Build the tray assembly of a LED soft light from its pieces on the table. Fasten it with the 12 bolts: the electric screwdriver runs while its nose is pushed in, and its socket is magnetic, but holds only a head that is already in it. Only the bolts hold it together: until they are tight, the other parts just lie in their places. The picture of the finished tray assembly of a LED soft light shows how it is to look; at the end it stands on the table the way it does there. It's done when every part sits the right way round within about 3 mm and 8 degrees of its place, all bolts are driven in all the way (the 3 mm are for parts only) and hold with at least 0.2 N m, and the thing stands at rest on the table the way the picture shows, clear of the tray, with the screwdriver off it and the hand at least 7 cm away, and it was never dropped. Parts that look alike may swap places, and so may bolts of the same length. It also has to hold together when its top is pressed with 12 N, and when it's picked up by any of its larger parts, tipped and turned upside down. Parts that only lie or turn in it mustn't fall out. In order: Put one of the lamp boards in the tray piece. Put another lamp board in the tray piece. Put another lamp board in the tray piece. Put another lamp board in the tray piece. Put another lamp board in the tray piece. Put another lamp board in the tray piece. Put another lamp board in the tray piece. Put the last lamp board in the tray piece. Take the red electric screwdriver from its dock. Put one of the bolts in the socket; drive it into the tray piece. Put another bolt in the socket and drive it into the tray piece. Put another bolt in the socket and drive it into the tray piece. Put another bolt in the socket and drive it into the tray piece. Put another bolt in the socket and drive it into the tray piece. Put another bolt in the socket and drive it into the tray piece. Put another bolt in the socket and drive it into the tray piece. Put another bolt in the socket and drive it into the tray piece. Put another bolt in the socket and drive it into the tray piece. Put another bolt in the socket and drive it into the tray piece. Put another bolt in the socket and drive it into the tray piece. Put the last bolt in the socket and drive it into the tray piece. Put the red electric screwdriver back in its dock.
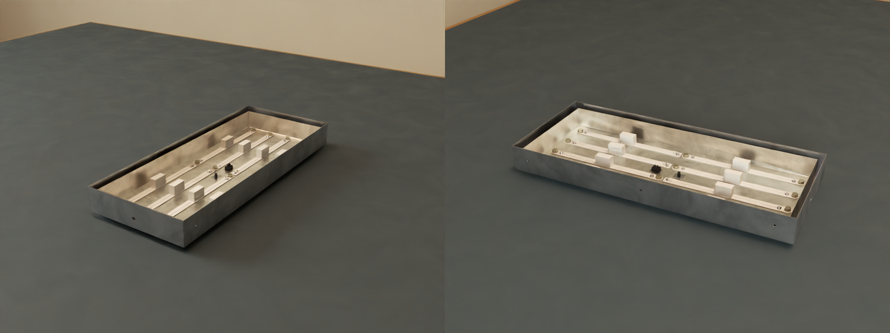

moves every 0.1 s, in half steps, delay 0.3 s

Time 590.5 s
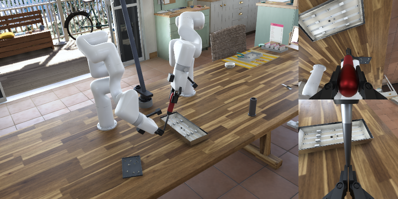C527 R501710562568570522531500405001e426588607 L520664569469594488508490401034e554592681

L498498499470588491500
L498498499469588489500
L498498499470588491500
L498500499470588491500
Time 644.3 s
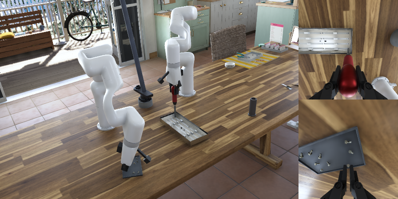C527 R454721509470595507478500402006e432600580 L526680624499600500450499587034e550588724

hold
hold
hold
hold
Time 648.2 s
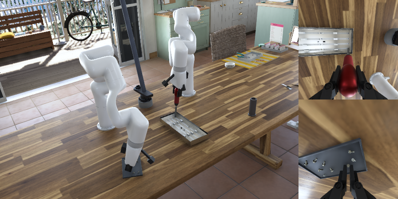C527 R459723509470595507478500402006e434601579 L531680615487597520452477584035e553587700

L509494482508500502500
R498500499499500497500 L505480484
R496502500498500492500 L508468486
R492502502496500484500 L508460486
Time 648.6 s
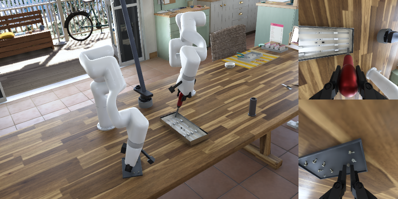C527 R459723509470595507478500402009e434601579 L535682608479591535454460579035e555590687

R491502504495500481500 L508462486
R495502501496500484500 L503474490
R498504503497500489500 L502490497
R497504501499500495500 L500498500
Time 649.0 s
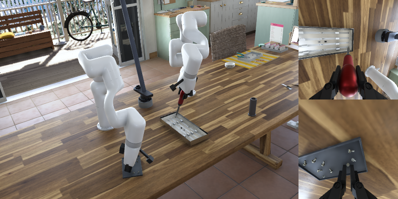C527 R457723509477597505478500402009e431599581 L537675605479591535455459579035e556591686

R500504500
R500504500
hold
hold
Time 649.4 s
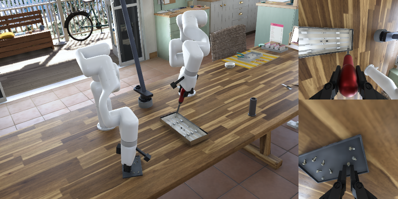C527 R457724510484599503478500402009e429598582 L537673604479591535455459579035e556591685

hold
hold
hold
hold
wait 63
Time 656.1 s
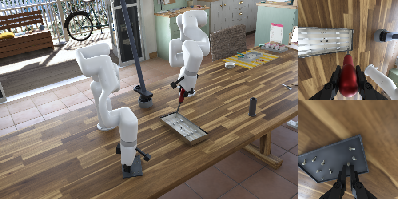C527 R457724510484599503478500402009e429598582 L537673604479591535455459579035e556591686

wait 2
R502502501
R503502499500500500495
R503502499500500500495
R503502499500500500491
R500502500
R500496500
hold
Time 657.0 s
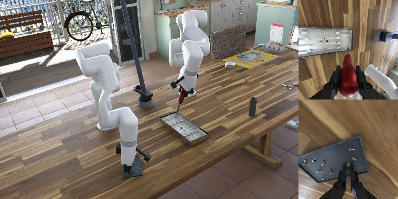C527 R457724510485599503478500402004e429598582 L537673604479591535455459579035e556591686

R500500500
R500496500
R503488502501500498500
R509476508501498494500
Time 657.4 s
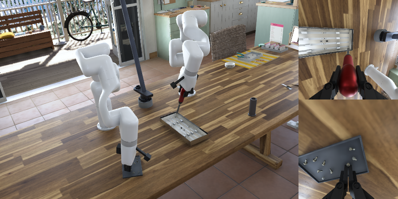C527 R457723510484599503478500402001e429598582 L537673604479591535455459579035e556591686

R518470525504494489500
R529462545504490481500
R539458568504488474500
R542454589503486467500
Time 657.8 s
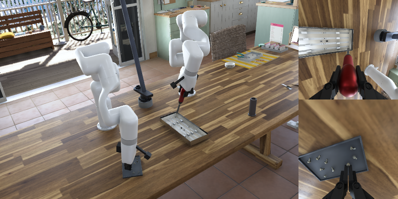C527 R459720511487599504479501402001e428596586 L537673604479591535455459579035e556591686

R547458601506484464500
R557466604503482460500
R564482599505480456500
R573502588505476454500
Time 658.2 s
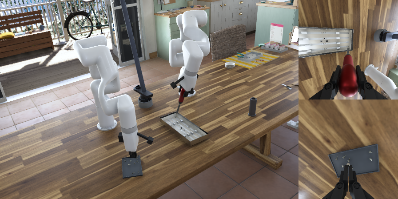C527 R467711527507600506490507401001e424589603 L537673604479591535455459579035e556591685

R578518575504474451500
R579534566503474448500
R571536552500476449500
R561530546499480455500
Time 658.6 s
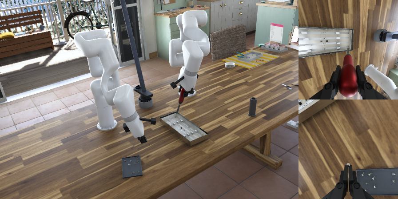C527 R480707545533594511506510401001e423587613 L537673604479591535455459579035e556591685

R550518537497486466500
R533508527497492477500
R517502518498496487500
R507502509
